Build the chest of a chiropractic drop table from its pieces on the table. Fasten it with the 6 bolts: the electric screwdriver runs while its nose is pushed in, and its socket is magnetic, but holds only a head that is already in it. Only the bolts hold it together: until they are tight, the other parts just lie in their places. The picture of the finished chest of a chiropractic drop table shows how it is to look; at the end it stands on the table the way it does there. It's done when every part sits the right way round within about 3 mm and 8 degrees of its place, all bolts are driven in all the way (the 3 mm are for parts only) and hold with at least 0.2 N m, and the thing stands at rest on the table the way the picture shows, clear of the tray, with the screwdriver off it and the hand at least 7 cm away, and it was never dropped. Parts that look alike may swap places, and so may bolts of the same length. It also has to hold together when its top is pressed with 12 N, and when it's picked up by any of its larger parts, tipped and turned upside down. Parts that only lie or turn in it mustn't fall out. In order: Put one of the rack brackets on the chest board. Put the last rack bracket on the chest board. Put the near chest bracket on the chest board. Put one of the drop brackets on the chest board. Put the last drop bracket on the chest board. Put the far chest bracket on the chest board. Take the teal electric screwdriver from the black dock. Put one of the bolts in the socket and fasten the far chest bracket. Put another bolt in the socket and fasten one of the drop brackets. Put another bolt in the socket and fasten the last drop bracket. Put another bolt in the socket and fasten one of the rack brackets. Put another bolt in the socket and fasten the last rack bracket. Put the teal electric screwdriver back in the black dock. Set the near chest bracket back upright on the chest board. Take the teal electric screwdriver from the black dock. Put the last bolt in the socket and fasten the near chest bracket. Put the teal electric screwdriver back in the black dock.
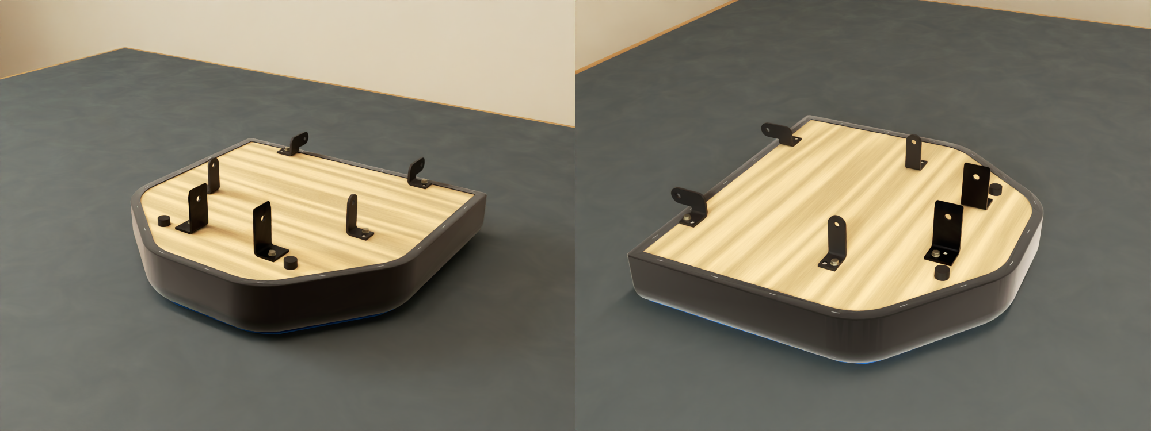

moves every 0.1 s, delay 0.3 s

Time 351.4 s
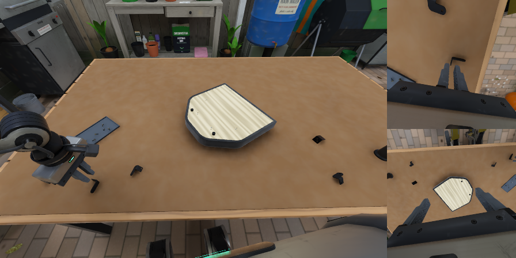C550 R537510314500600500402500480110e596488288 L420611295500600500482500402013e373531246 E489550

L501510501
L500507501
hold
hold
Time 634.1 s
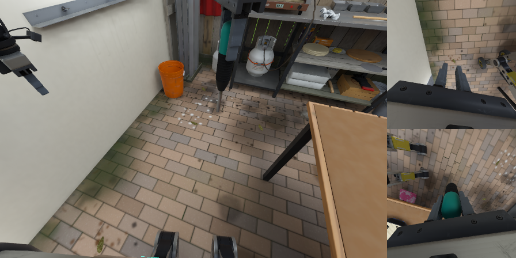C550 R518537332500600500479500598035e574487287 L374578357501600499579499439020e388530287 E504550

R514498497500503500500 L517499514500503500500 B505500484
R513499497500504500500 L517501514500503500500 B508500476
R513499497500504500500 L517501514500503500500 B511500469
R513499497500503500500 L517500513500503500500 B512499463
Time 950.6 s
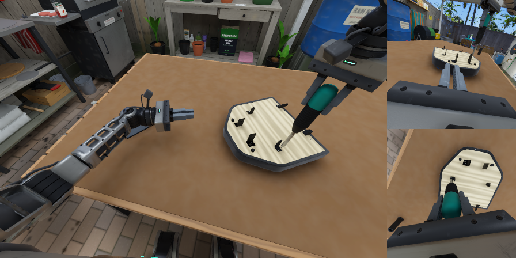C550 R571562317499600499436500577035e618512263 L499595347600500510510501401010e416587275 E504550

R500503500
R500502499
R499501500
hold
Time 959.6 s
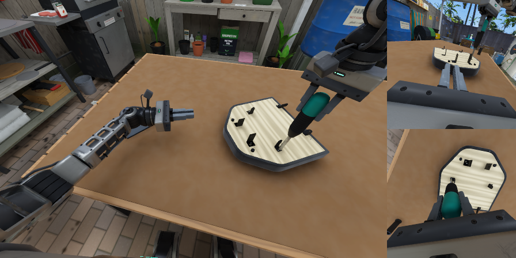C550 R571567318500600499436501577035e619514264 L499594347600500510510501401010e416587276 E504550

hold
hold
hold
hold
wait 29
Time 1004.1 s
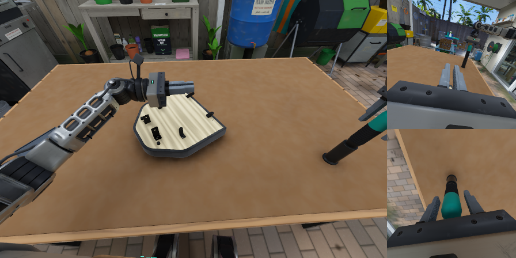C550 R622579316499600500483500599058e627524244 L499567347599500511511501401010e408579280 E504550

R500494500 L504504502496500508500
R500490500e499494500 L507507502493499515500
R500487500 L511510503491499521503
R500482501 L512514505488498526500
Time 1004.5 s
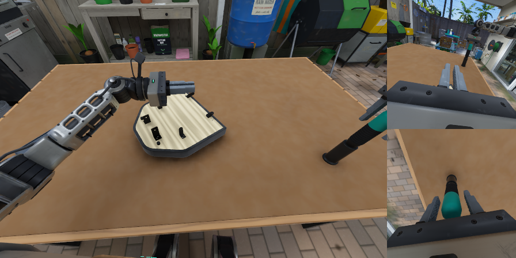C550 R622578316499600500483500599058e627524243 L500567347599507511511498401010e407576282 E504550

R500479501 L513517505487496530500
R500476501 L512517505487495531500
R500475500 L511516505487494531500
R500474499 L511517505488492532500
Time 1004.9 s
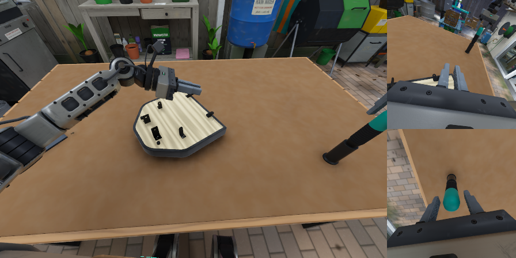C550 R622570316499600500483500599058e627521244 L505573349589544509517487402013e407562293 E504550

R500475499 L511517505489491532500
R500478500 L510516505491491532500
R500482501 L508516504492490532500
R500487500 L507518504493490531500
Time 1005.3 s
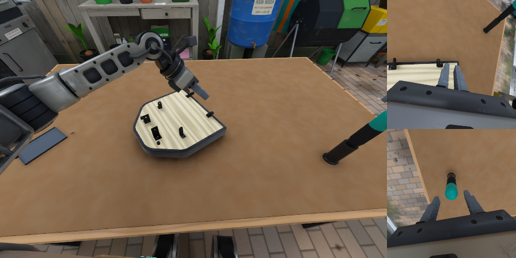C550 R622559316499600500483500599058e626519245 L510580351558581506535482408013e421547306 E504550

R501491500 L506519504494491528500
L505519503496493521500
R500499500 L503519502498495515500
L501516501500497508500
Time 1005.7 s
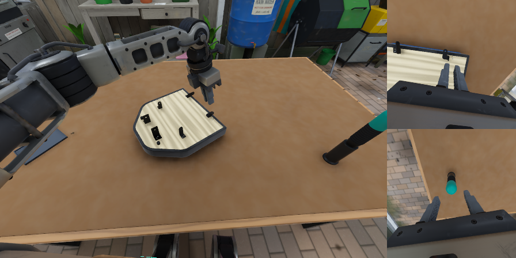C550 R622553316499600500483500599058e626517246 L513588353515599501554493416013e446537311 E504550

L501511500500499503500
hold
hold
hold
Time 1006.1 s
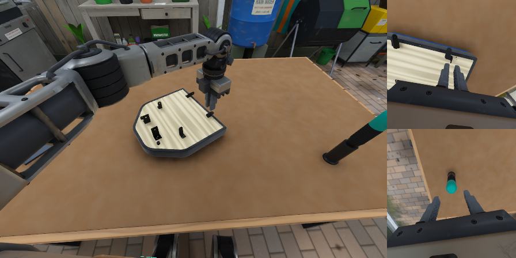C550 R622553316499600500483500599058e626517246 L514595354501600500559499419013e457537310 E504550

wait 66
L500502500
L500505500500502500500
L500510500500503500500
L501515501500503500500
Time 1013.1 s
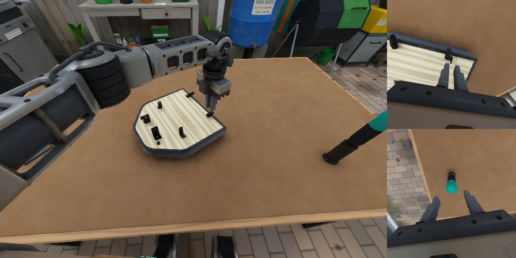C550 R622553316499600500483500599058e626517246 L514595354501600500559499419013e457538310 E504550

L501517501500503500500
L501516501501502500500
L501514500
L500510500
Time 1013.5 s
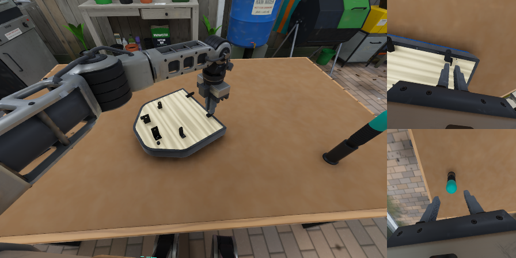C550 R622553316499600500483500599058e626517246 L515600354501600499555499417013e458540309 E504550

L500506500
L500503501
hold
L500500500
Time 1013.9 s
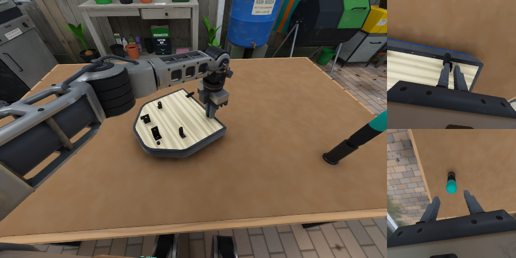C550 R622553316499600500483500599058e626517246 L515605354501600500554500416013e459542309 E504550

L500500499500501500488
hold
hold
hold
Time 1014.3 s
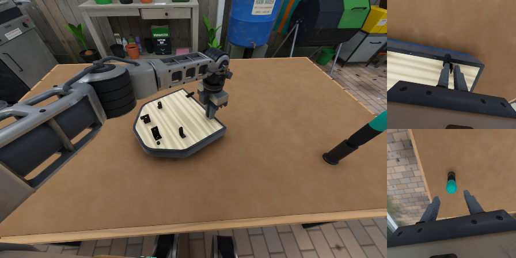C550 R622553316499600500483500599058e626517246 L515606354501600500554500416012e459543308 E504550

hold
hold
hold
hold
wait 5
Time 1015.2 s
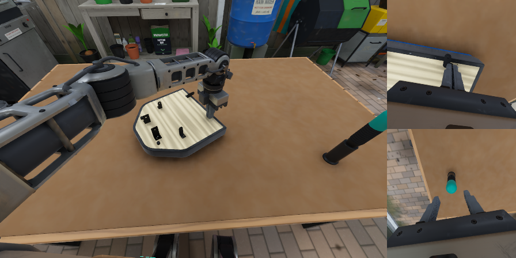C550 R622553316499600500483500599058e626517246 L515606354501600500554500416002e459543308 E504550

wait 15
R499500500500501500500 L500499500
R494500499499502502500 L500495500
R487500498498504504492 L500488500
R477499498497507506500 L501478497501503500500
R468498498496510509478 L502468493503507499500
R461498497495513511500 L504461487507512497500
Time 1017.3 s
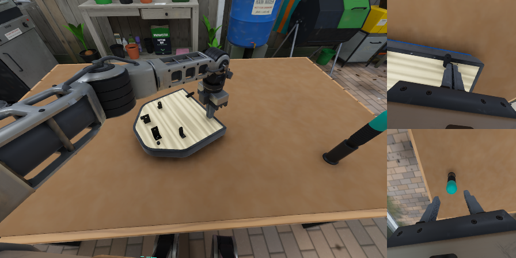C550 R621553315497600499485500599058e626517246 L515604354501600500554500416002e459542309 E504550

R457500497493514512485e498496505 L504458482509518497500
R454502497492514512500 L505459478512522497500
R452503497492514512500 L506462475514525498500
R451505495490515513500 L508467472516528499500
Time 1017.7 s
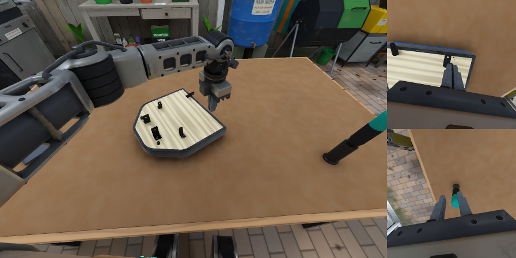C550 R606552314483598494501506600015e625516249 L516590350504600508541506409002e449534311 E504550

R449505495489515514500 L509471470518530500500
R448507495488515514500 L509477470519529502500
R449508496487515513503e497501508 L508481470520528504500
R449510496486515513500 L508487469521528505500
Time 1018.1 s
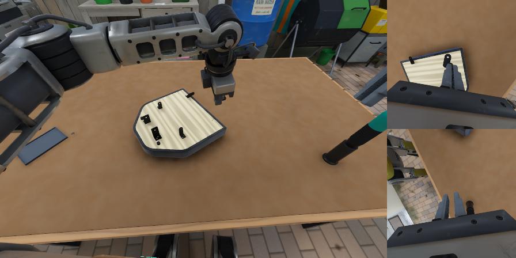C550 R585554313463592486520522595013e624517252 L519574339513595527504527404002e440526311 E504550

R449511497486514512496 L507493469522527506500
R450515496486512511500 L507500470522525508500
R452517495488510510500 L508505470522524509500
R459518494491508508500e495504512 L507511472521521509500
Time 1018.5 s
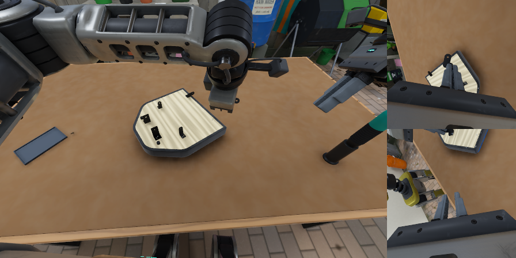C550 R562557311443579479534546582016e622517257 L522566325524584548463554424002e438520311 E504550

R467518494494505505500 L506514475519517508500
R477515496497503503500 L505513482513511506500
R487511498 L503510489508507504500
R495506499 L501505495504503502500
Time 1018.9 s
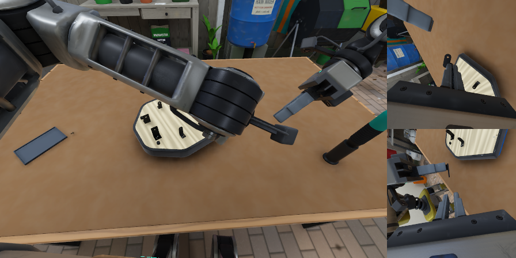C550 R543565308430567475537563568012e620520263 L525570312534569564435566462002e446517310 E504550

L500502498501501501500
R500500500
hold
hold
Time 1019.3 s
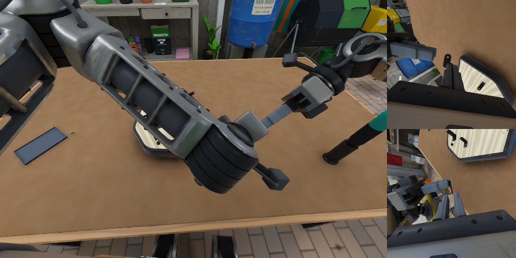C550 R538569307429566475537565566012e620521264 L527573308536564568429566476002e450517310 E504550

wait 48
R500501500
R498502500499501500500
R496504500498501499500
R493507498498501499500
R491510497498502499500
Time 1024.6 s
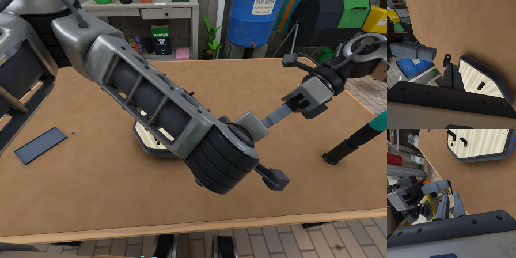C550 R538569307429566476537565566012e620521264 L527573308536564568429566476002e450517310 E504550

R490510497
R490509498
R493506498
R496504498500501500500
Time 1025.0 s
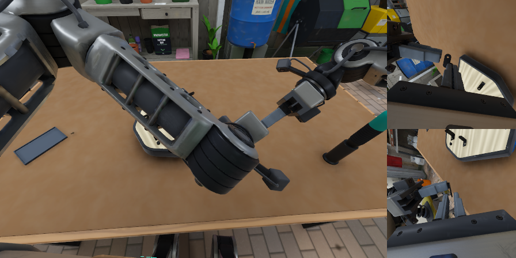C550 R534572306429566475540567563012e618521266 L527573308536564568429566476002e450517310 E504550

hold
hold
R500500501500500500488
hold
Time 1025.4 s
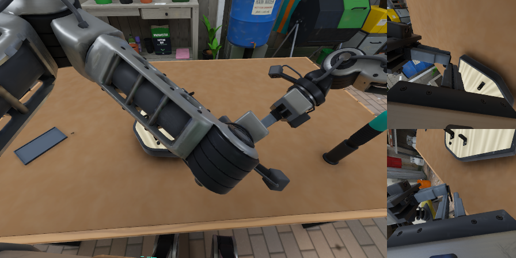C550 R531575306429566476540567563012e618522267 L527573308536564568429566476002e450517310 E504550

R500500500
L500499499
hold
hold
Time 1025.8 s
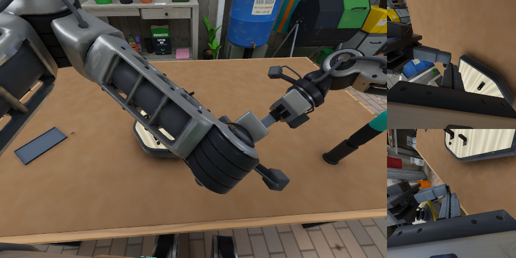C550 R531575306429566476540567563001e618522267 L527573308536564568429566476003e450517310 E504550

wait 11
L500499500500500500515
L500499500500500500508
hold
L499499498
L498498497
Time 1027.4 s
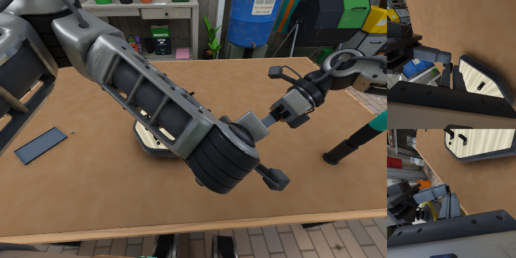C550 R532575306429566476540567563001e618522267 L527573308536564568429566476017e450517310 E504550

L496495495
R500499500501499500500 L495492493
R499500503503498499500 L493489488
R498501508505496497500 L492486485
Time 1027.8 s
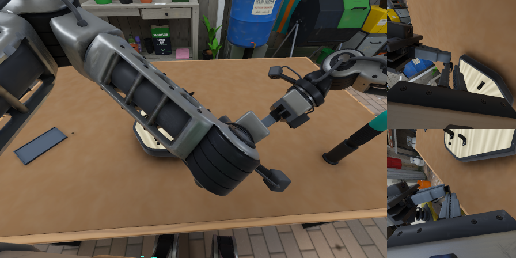C550 R532575306429566476540567563001e618522267 L526572307536564568429566476010e450516310 E504550

R497502517510491495500 L490485483
R496503526515486493500 L490484483
R494504533520481491500 L492486485
R492506538522478489500e470487531 L494488488
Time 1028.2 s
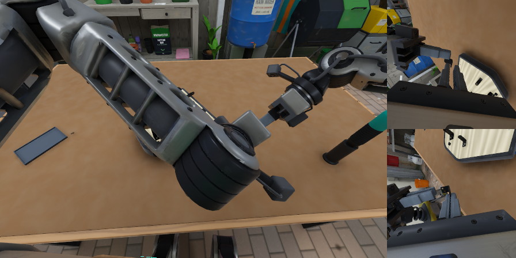C550 R531575308432569476539561569001e615521271 L523567302536564568429566476010e450513309 E504550

R492509541521476488500 L496492491
R493511542520474487500 L497495495
R493512542519472487500 L499498498
R494512542518471486500 L500499499
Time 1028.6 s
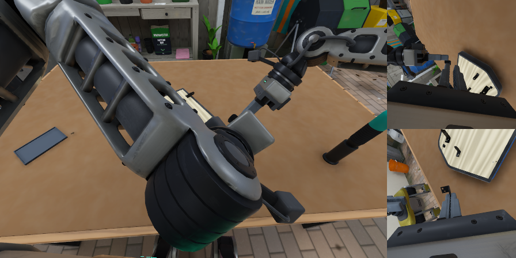C550 R528577323450584481521533592001e603516284 L519561295536564568429566476010e451510309 E504550

R493514541515471485500
R493517540513472485500e451502522
R493520537510474486500
R495522531508477488500
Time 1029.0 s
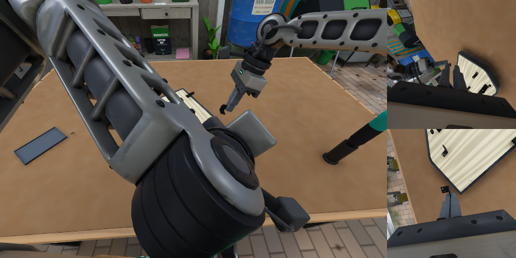C550 R525582342474596490483506598001e584516296 L519560294536564568429566476010e451510308 E504550

R496524521505484491500
R497522514504490494500
R499518507502495497500
R501513502
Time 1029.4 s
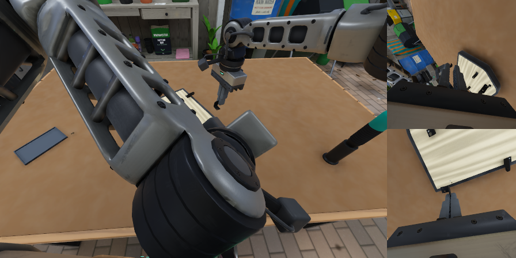C550 R523590355494600497451500587001e569520301 L519560294536564568429566476010e451510308 E504550

R501508500
R500504500
R500502500
hold
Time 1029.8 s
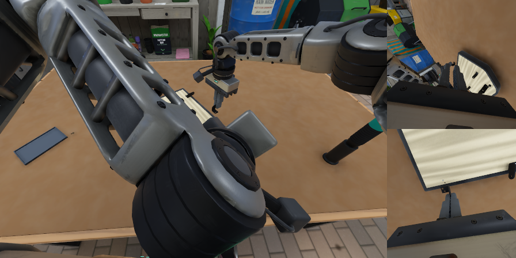C550 R522598359500600499443501582001e563525303 L519560294536564568429566476010e451510308 E504550

hold
hold
hold
hold
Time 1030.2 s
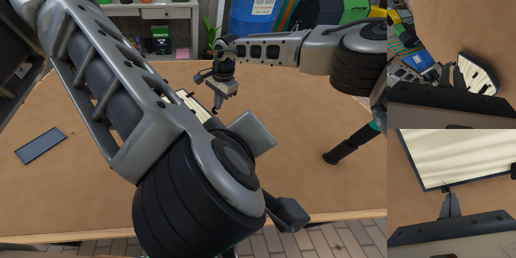C550 R522599359500600499443500582001e563525303 L519560294536564568429566476010e451510308 E504550

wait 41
R498502499
R496505498501499500500
R494509496501498500500
R495510496501499501500
R496509497501499501500
R499508499
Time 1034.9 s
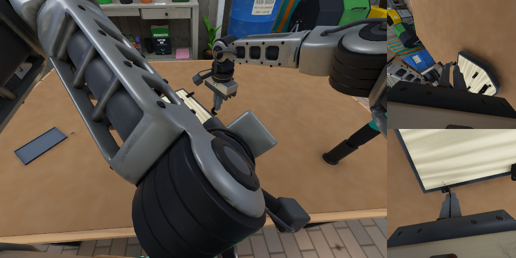C550 R521600358500600500442500582001e563526303 L519560294536564568429566476010e451510308 E504550

R500506500
R500504501
R500503501
R500503500
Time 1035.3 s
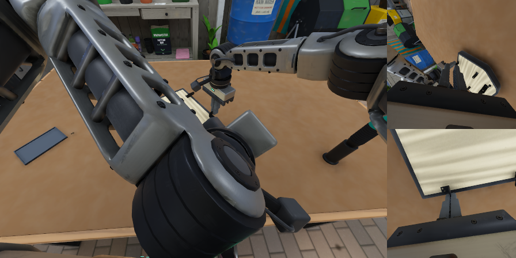C550 R519604357499600501441499581001e563528303 L519560294536564568429566476010e451510308 E504550

hold
R500503499
hold
hold
hold
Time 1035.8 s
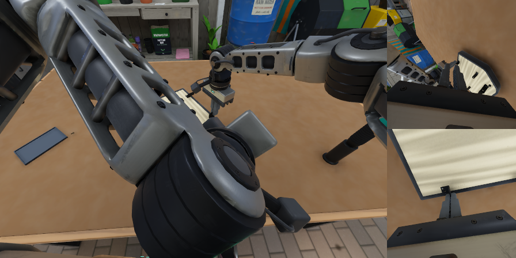C550 R519605358499600501441498581001e563528303 L519560294536564568429566476010e451510308 E504550

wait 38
R500502499
R500500499
hold
R500499499
R500500499
R500502499
R500503500
R500504500
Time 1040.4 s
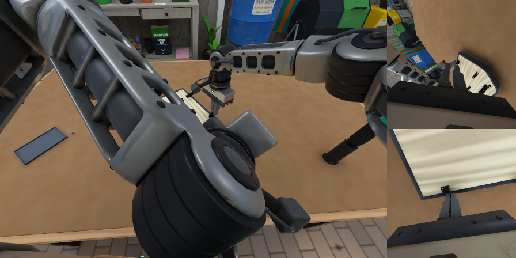C550 R519605357499600501441499581001e563528303 L519560294536564568429566476010e451510308 E504550

hold
hold
hold
hold
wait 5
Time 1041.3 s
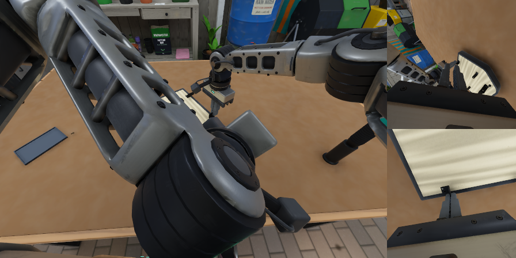C550 R519605357499600501442498581001e563528303 L519560294536564568429566476010e451510308 E504550

hold
hold
hold
hold
hold
hold
R500503499500500500500
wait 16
R500502499500500500514
R500502499500500500507
hold
hold
hold
R500501500
hold
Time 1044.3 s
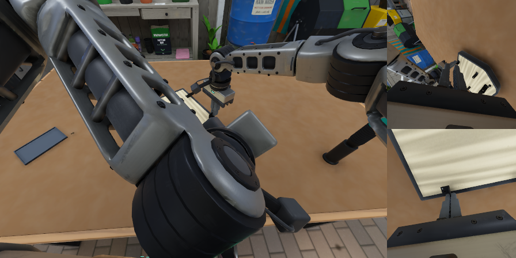C550 R519606357499600502442498581006e563528303 L519560294536564568429566476010e451510308 E504550

R498500499
R496501497
R494501496
R494502495500500500504
R494502496
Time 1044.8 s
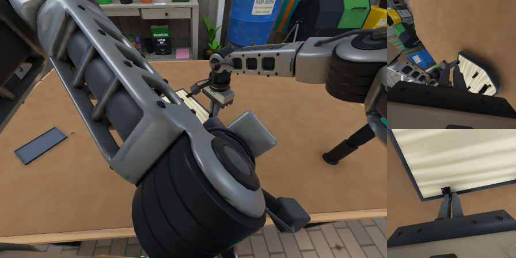C550 R519606356499600502442498581006e563528303 L519560294536564568429566476010e451510308 E504550

R495502497500500500510
R496502498
R498502499
R499503499
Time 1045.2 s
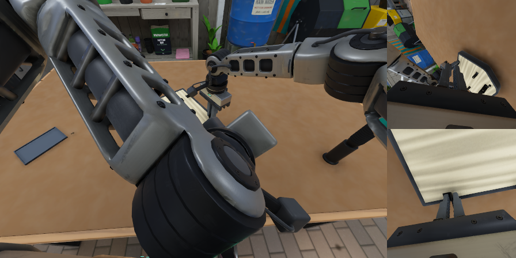C550 R516607355499600502442498581020e562528303 L519560294536564568429566476010e451510308 E504550

hold
hold
hold
hold
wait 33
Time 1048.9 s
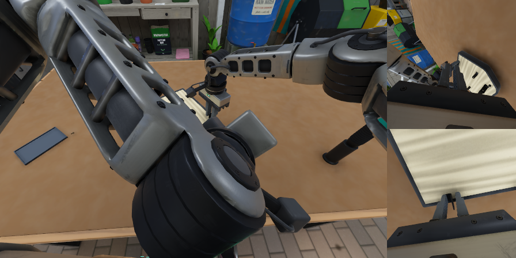C550 R516607355499600502442498581020e562528303 L519560294536564568429566476010e451510308 E504550

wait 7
L498501502499499499500
R499502499 L494502506496497499500
R499499499 L487505511493495498500
R499494499 L478508516489492497500
R499486500 L468511519486490496500
R500478500 L462514521484489496500
R503472500500501500500 L458516520485489497500
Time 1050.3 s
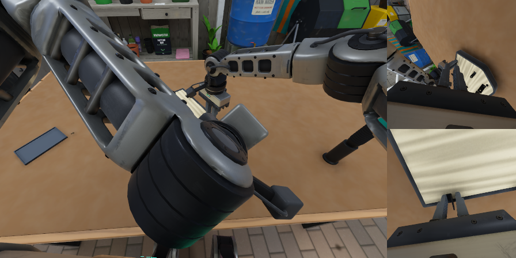C550 R516607354499600501442498581020e562528303 L515561298534568565432565467010e441513310 E504550

R507469499500504500500 L456515519487489497500
R514469496499508500500 L455515518488489498500
R522470492499512500500e522476492 L454514518488490499500
R530473489500517500509 L454514518489490499500
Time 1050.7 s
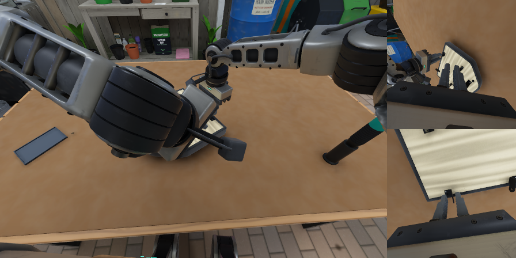C550 R516596354499600502443498582020e565521302 L498568307528580553443558442010e413521304 E504550

R536477486500521500500 L453514518490490499500
R540480485499523500519 L453515517490490500500
R542482485499524500500 L453515516491490500500
R543483485499524500512 L453515515491490500500
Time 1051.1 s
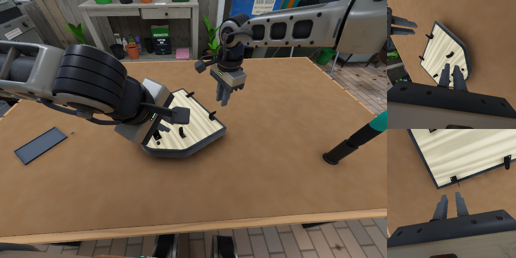C550 R527584350499600502462498592029e578511297 L478574315523588542455548425010e391527290 E504550

R542483485499524500500 L453516514492491501500
R541484484499524500500e530488476 L453516514492491501500
R543485484499525500500 L452515513492491501500
R544484484499525500500 L451515513492491501500
